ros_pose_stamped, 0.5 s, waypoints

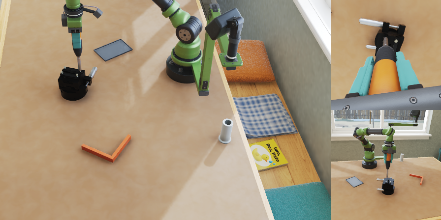R 445 91 252, 0 0 -100, 0 100 0, 36. Camera 364 1585 1354, -13 -70 -70, -99 14 4
pose: {position: {x: 0.4454, y: 0.0914, z: 0.2517}, orientation: {x: 0.002, y: 1.000, z: 0.000, w: 0.002}}
gripper: {position: 0.0357}

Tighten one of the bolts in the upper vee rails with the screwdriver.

pose: {position: {x: 0.4455, y: 0.0913, z: 0.2458}, orientation: {x: 0.003, y: 1.000, z: 0.001, w: 0.000}}
gripper: {position: 0.0257}
